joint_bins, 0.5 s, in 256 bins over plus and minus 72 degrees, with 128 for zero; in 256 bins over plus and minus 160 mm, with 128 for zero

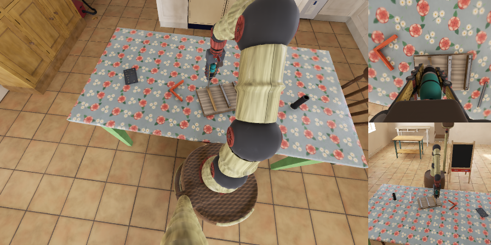R joints 18 14 29 87 -1 49 -13, 586 -190 933, 1 -3 -100, -8 -100 3, 34. Torso joints 164. Base. Camera 35 170 1632, 38 -13 -92, -31 -95 0

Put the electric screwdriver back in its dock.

128 128 128 128 128 128 128 0 128 128 128 128
